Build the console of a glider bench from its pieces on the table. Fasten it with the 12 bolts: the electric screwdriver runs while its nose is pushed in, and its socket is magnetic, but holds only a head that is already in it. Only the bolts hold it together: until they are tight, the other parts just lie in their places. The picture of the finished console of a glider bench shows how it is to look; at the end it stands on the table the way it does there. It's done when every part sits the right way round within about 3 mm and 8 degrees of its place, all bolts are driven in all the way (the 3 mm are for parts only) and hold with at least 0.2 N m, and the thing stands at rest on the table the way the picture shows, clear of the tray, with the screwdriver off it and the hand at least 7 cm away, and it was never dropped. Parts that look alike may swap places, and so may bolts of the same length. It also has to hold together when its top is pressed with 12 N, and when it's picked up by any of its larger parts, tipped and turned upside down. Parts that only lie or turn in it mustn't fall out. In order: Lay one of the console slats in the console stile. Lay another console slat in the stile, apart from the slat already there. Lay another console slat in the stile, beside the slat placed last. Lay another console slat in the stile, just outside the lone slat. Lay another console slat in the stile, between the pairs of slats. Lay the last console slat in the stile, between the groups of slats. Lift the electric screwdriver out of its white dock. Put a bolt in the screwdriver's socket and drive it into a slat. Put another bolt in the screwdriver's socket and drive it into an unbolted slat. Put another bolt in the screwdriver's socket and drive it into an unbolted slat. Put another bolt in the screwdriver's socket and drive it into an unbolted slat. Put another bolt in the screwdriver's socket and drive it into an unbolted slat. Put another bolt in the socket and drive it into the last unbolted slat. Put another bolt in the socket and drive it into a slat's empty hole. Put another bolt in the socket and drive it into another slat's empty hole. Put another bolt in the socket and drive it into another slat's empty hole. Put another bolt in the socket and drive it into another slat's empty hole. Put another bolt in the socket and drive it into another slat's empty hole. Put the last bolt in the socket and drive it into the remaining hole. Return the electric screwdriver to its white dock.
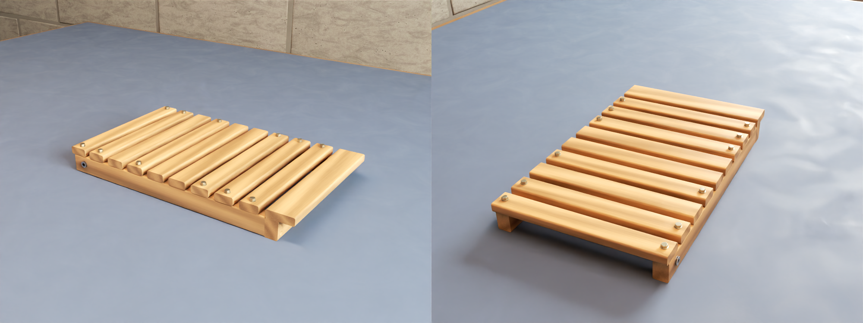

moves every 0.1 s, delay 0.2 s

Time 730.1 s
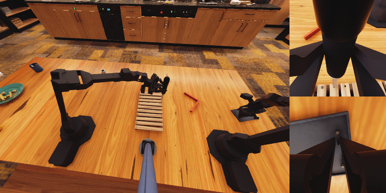C554 R670661327498600501400498499006 L535618355590540482477507403029

R501502499 L501493501
L501493501
L501492501
hold
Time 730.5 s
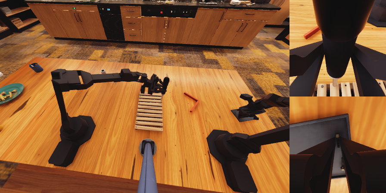C554 R670662326498600501400498499006 L535619355590540482477507403029

R501500500501500499494
R501499501 L501484501501499497500
R503497502 L501479501501500496500
L501477501
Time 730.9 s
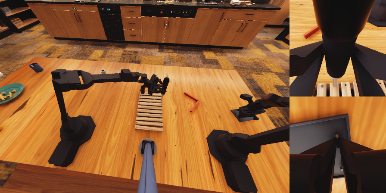C554 R670662326498600501400498499002 L535620355590540482477507403029

L501477501502500495500
hold
R503496502
R504489503502500498500
R504480504
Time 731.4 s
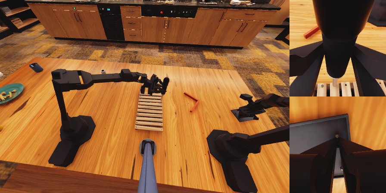C554 R670662326498600501400498499002 L535620355590540482477507403029

R505471505503500497500
R505465506
R504466505
R503470503502500498500
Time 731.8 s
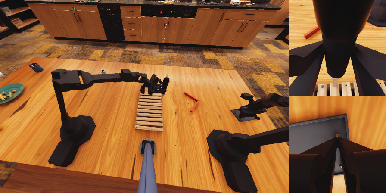C554 R669659326498600501400498499002 L535619355590540482477507403029

hold
R502487502501500499500
hold
hold
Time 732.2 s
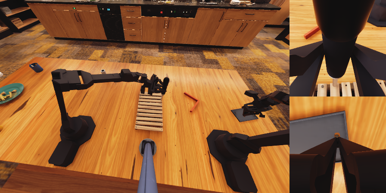C554 R669652326498600501400498499002 L535619355590540482477507403029

hold
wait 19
R503488503 L501483501500499497500
R503479504 L501490501500499498500
R504466504503500498500 L501493501499499498500
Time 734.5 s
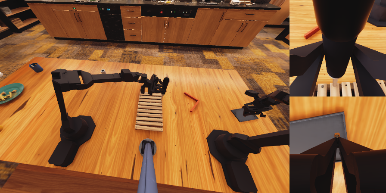C554 R669651326497600501400497499002 L535619355590540482477507403029

R503455505 L501495501
R498451510504505498500
R491452518505513500500
R483461528507522502500 L501492501
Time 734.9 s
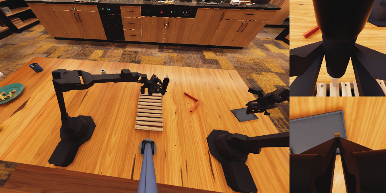C554 R669644326497600501400497499002 L535620355590540482477507403029

R476472536509529503500 L501493500501499499500
R471483539509533505500 L501496500
R467489540508535506500 L500500500502500500500
R465492540507536508500 L499503500
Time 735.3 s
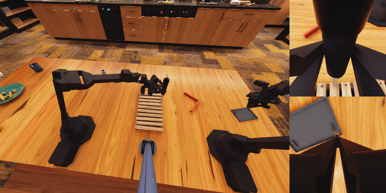C554 R663634333495600506403493525002 L535620356590539482478506403029

R464495538506536509500 L499506500502500501500
R463497536505535511500 L498506501502500501500
R461499534503535512500 L499505501
R459499531501535514500 L499504502
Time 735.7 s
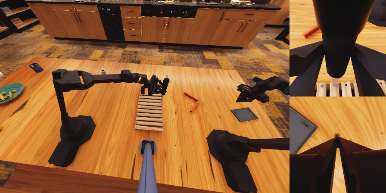C554 R652634344490598515424483562002 L535621355590540482478507403029

R458500528500535514500
R456500525499534515500
R455500523498534515500
R450501520496533517500
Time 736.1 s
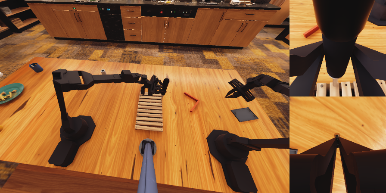C554 R639634353482596520458474587002 L535621355590540482478507403029

R445502518495533517500
R440502516493531518500 L499504503
R435501513491530518500
R432500507490526517500
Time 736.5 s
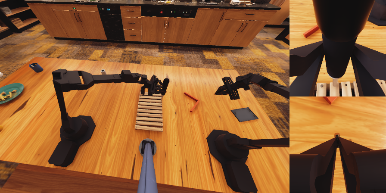C554 R623635359473594524500476597002 L535621355590540482478507403029

R430498501490522515500
R429497495491515513500 L498503502
R428498489491509511500 L498501501
R429499483493501509500 L497501501
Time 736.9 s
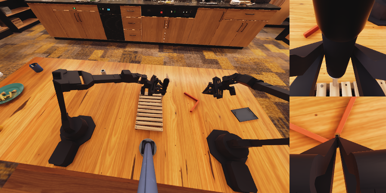C554 R602636361463590522533491594002 L535621355590540482478507403029

R430499476494495506500
R433498471497488504500 L497501500
R436498467499483502500 L497502500
R438496466501479502500 L497504500
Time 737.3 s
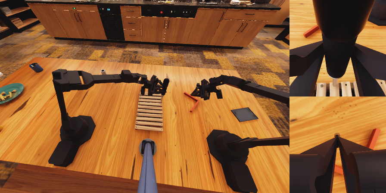C554 R580636355456589514535502594002 L535621355590540482478508403029

R439495466502478502500 L497507501500500502500
R438493466502478502500 L497509501
R437494465502478502500
R437496465501479502500
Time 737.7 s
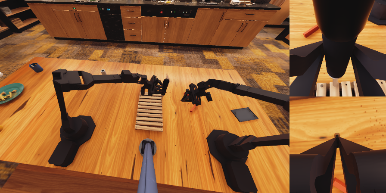C554 R561636343453588503513504599002 L535621355590540482478508403029

R436500466501480502500
R435503470501482502500
R433506474501484502500
R436509477502486502500
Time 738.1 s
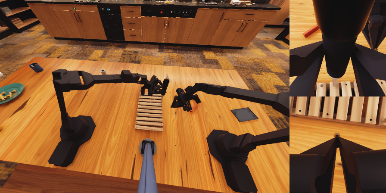C554 R542637331453588492489504599002 L535621355590540482478508403029

R443514479502487502500 L497510501
R460519481501491501500
R479524485 L498510501
R492522490
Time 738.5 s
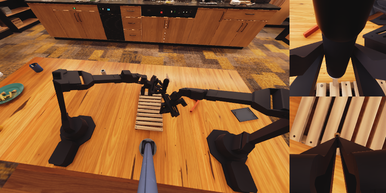C554 R523642323455588485473503596002 L535621355590540482477508403029

R499518494
R501513496
R500507497 L497511501
R499504498
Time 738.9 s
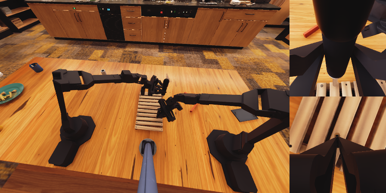C554 R521650319456588483470503595002 L535621355590540482477508403029

R498502498
R498501498
R498500498
hold
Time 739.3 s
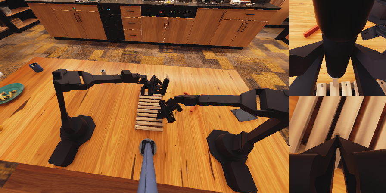C554 R521652319456588484471503596002 L535621355590540482478508403029

R499500499 L497512501
R499500499
R499500499500500500500
hold
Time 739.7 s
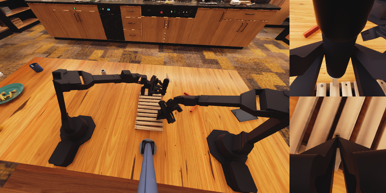C554 R521653319456588484471503596002 L535621355590540482478508403029

R498499498
hold
hold
R499499499
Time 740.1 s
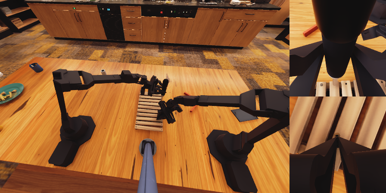C554 R521653318456588483471503596002 L535622356590540483479505402029

R500501499
R501502499
R502503499500499499500
R503503498
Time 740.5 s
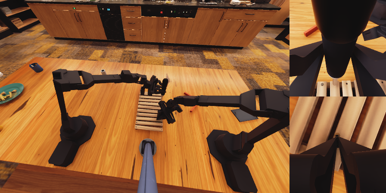C554 R521653318456588483471503596002 L535622356590540483479506403029

hold
hold
hold
hold
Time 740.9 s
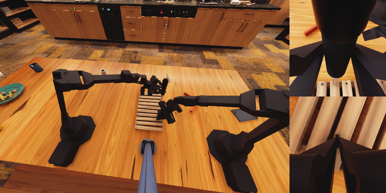C554 R521653318456588483471503596002 L535622356590540483478507403029

hold
hold
hold
hold
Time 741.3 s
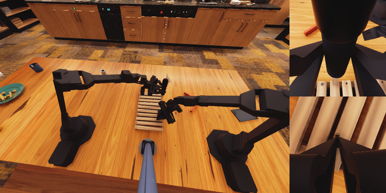C554 R521653318456588483471503596002 L535622356590540483478507403029

hold
hold
L499507498501501501500
L500497499502501499500
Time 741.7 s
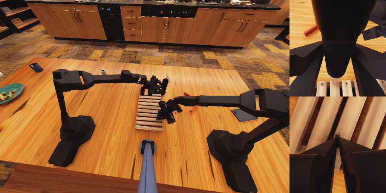C554 R521653318456588483471503596002 L535622356590540483478507403029

L502485499502501497500
L503477499503501496500
L504473499503501495500
L503485499502501497500
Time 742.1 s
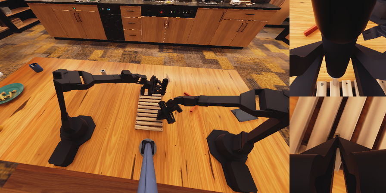C554 R521653318456588483471503596002 L535622356590540483478507403029

L502498498501501499500
L501504498501501500500
L500507498501501501500
L499509497
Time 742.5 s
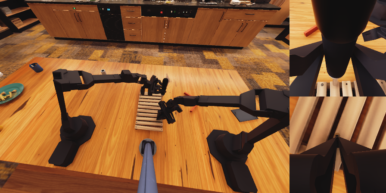C554 R521653318456588483471503596002 L535622356590540483478506403029

L498510497502501502500
L498510497
hold
hold
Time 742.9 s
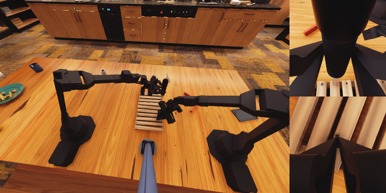C554 R521653318456588483471503596002 L535623356590540482478507403029

L498509499
hold
hold
hold
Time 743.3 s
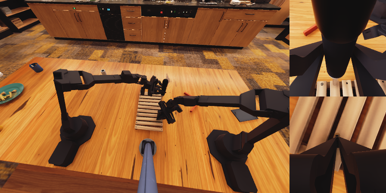C554 R521653318456588483471503596002 L535623355590540482478507403029

hold
hold
hold
hold
